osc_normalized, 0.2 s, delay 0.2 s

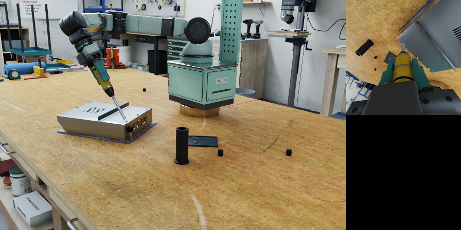R 514 25 981, -26 44 -86, -12 -90 -42, 36. Camera 1094 1133 1217, -61 -74 -29, -78 63 1

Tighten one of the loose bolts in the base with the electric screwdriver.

[-0.006, 0.004, -0.011, 0.000, 0.000, 0.000, 0.45]
